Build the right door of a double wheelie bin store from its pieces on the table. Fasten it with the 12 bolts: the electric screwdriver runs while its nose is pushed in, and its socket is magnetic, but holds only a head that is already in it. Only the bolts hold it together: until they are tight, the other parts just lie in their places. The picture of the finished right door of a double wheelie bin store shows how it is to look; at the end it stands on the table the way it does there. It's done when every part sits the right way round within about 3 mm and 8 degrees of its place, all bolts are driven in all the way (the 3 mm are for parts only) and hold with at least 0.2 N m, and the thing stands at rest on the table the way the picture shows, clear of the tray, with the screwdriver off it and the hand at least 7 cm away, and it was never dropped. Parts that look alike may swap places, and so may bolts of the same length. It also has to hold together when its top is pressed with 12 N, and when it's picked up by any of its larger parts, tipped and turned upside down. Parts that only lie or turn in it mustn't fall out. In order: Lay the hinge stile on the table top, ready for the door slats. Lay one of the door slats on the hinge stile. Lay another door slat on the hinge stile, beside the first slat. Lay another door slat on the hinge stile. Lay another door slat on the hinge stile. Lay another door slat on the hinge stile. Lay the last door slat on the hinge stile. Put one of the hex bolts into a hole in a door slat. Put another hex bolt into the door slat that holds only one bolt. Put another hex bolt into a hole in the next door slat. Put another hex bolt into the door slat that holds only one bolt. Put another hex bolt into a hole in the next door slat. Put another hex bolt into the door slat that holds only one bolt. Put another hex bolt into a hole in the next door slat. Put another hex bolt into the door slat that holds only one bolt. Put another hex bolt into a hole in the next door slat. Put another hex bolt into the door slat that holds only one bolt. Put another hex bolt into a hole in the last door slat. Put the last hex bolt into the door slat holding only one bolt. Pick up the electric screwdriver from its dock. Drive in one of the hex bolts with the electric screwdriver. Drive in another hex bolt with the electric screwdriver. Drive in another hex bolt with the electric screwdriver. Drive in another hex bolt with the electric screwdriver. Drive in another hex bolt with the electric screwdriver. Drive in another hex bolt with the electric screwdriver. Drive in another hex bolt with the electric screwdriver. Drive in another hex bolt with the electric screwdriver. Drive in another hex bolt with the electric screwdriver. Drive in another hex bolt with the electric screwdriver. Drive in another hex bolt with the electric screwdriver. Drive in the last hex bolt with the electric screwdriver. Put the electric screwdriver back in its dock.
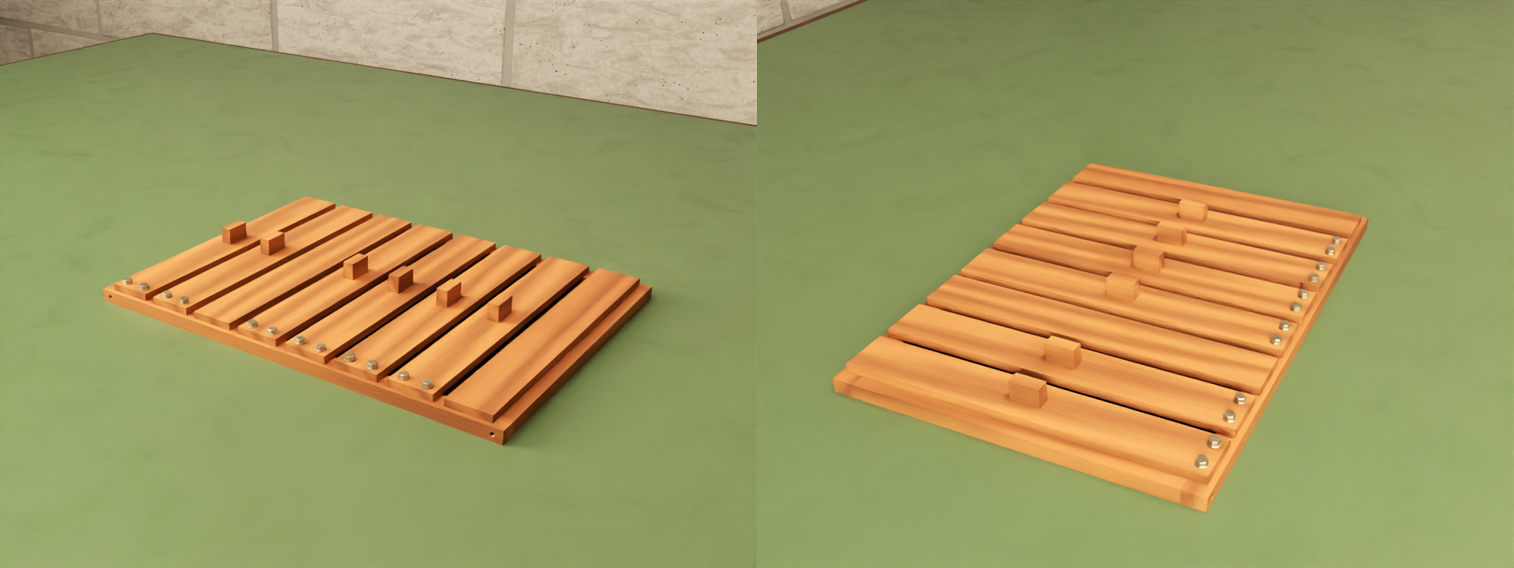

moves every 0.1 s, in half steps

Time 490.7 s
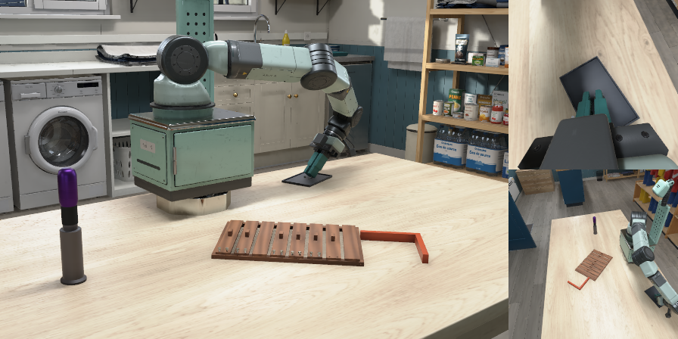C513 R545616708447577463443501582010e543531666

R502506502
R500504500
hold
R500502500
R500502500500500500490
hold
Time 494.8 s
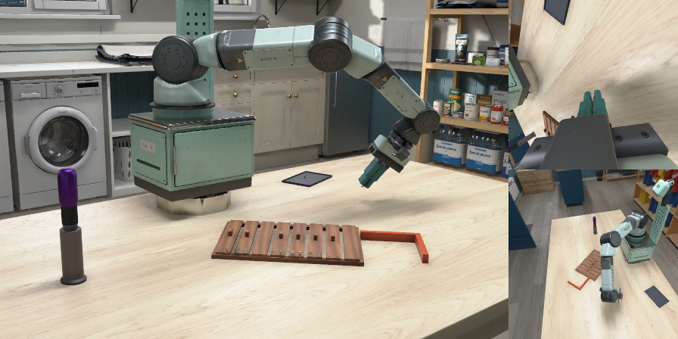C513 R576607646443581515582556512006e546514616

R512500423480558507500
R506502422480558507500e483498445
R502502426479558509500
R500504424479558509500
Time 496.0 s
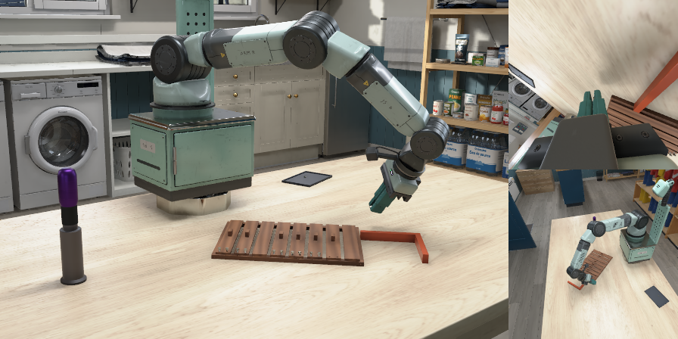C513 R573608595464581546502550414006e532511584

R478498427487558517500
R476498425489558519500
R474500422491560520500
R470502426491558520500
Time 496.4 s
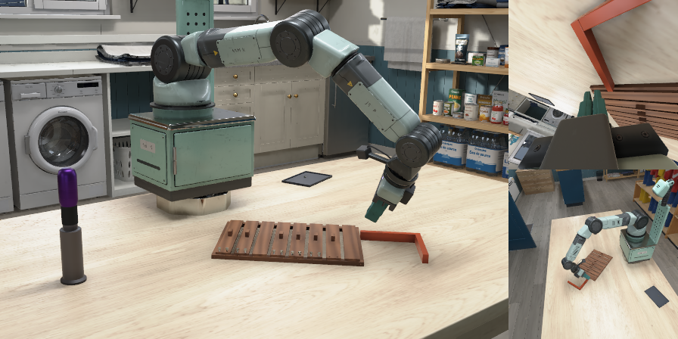C513 R567607578476581553456540419006e525510576

R464504424491560522500
R462502426495558522500
R458500426495558522500
R454500427495558522500
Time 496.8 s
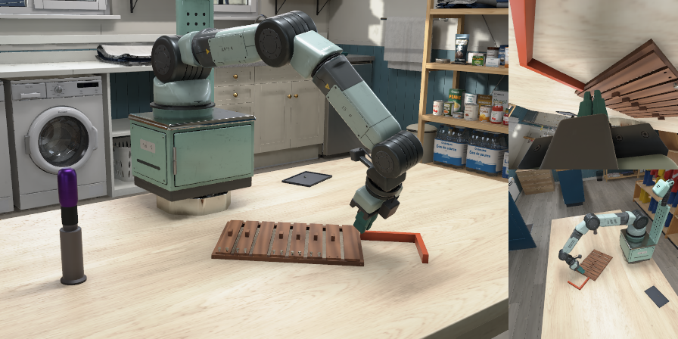C513 R559608562487581557420526446006e517510568

R452500431497558522500
R446502429499560522500
R448506435501558522500
R447510437501556522500
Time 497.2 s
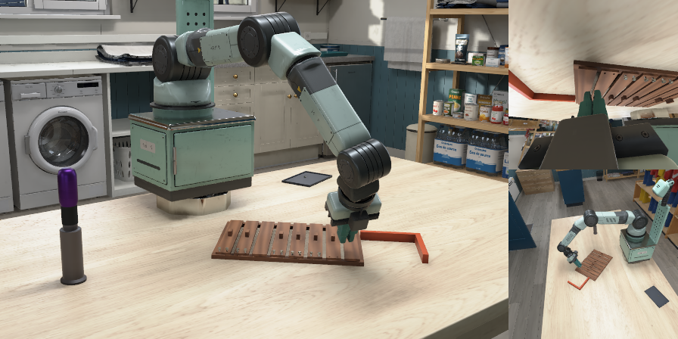C513 R547609547500580560401510487006e508510561

R451512443501550520500
R462514460501536514500
R477516479500522508500
R488516491500510504500
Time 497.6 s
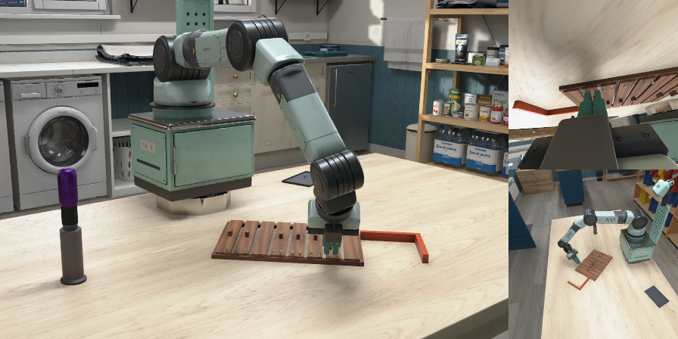C513 R540612539507580559401500511006e502512557

R496514498
hold
R500502500
hold
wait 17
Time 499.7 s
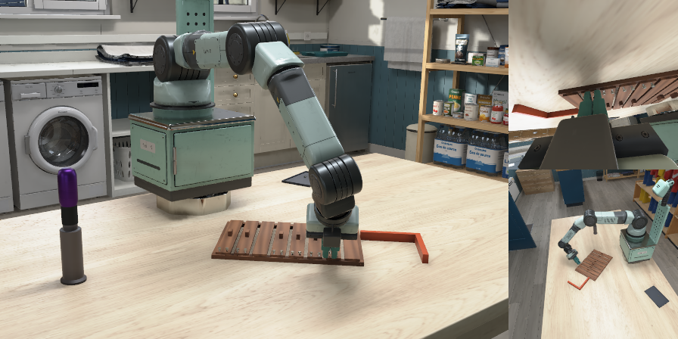C513 R540613539507580559401500511006e502514557

R500504500
R500508500
hold
R500504500
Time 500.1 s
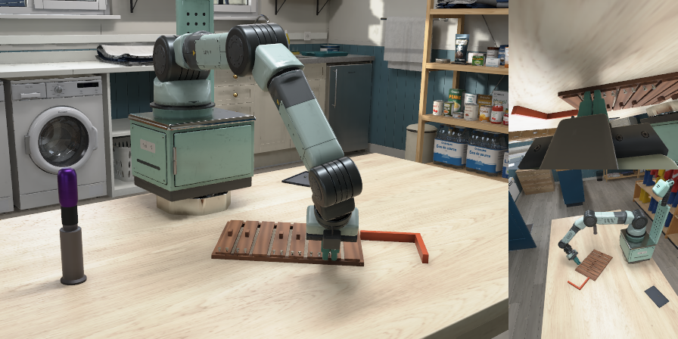C513 R540614539507580559401500511006e502515557

hold
R502504500
hold
R500502502
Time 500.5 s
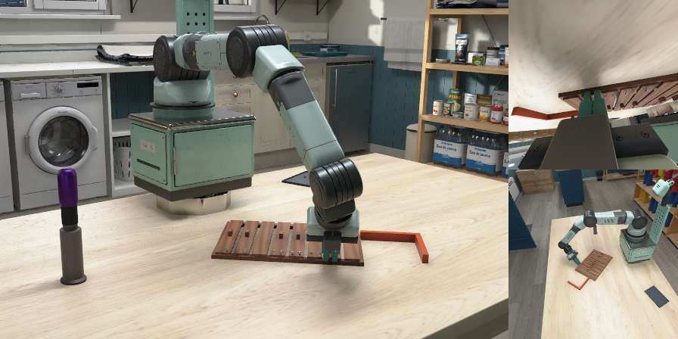C513 R540615539507580559401500511006e502516557

R500504500
hold
R500504500
hold
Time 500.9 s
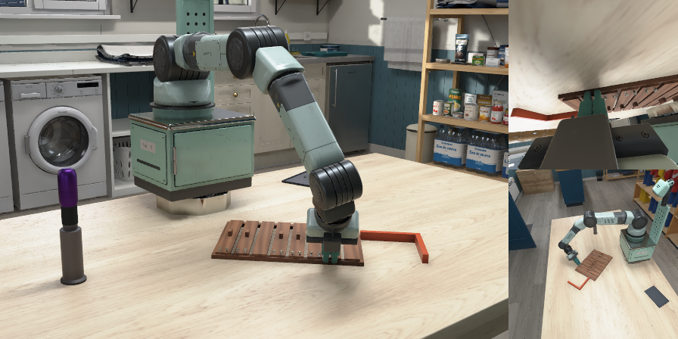C513 R540616539507580559401500511006e502516557

R500502500
hold
hold
hold
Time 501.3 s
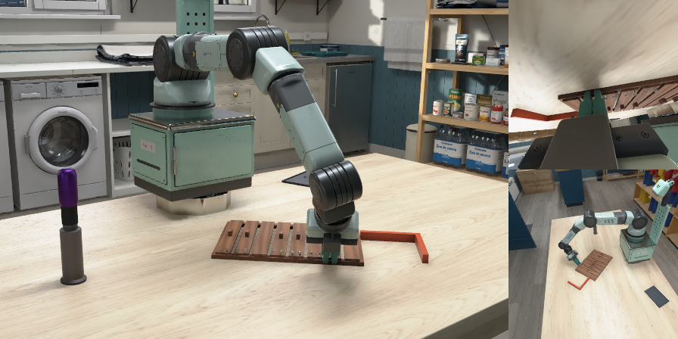C513 R540616539507580559401500511006e502516557

hold
hold
hold
R500500500500500500515
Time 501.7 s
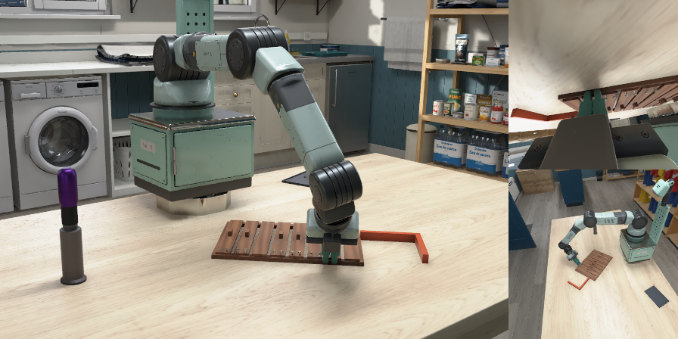C513 R540616539507580559401500511006e502516557

R500500500500500500504
hold
hold
hold
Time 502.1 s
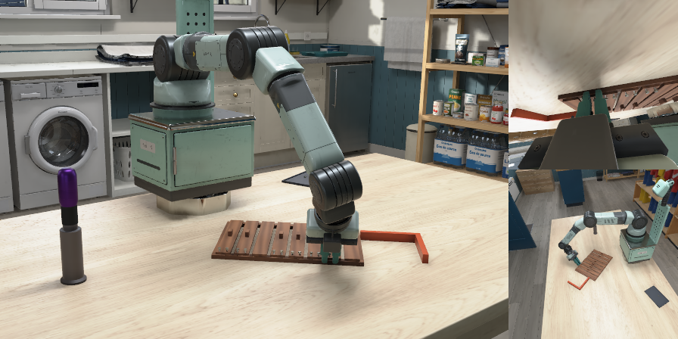C513 R540616539507580559401500511010e502516557

hold
hold
hold
hold
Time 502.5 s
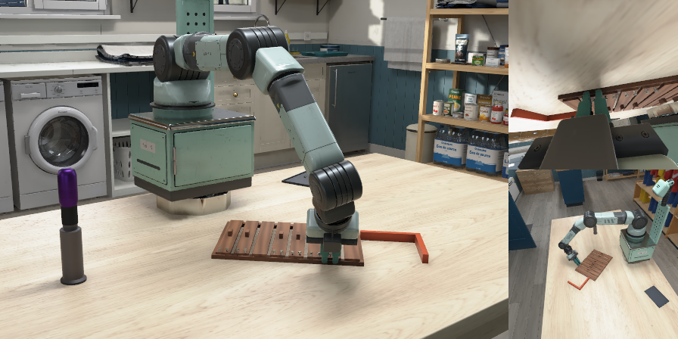C513 R540616539507580559401500511010e502516557

hold
hold
hold
hold
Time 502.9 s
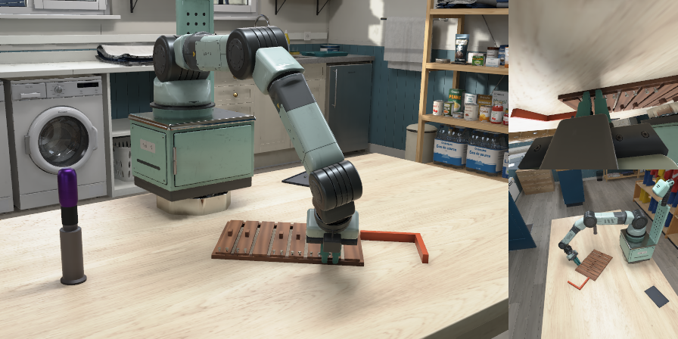C513 R540616539507580559401500511010e502516557

hold
hold
hold
hold
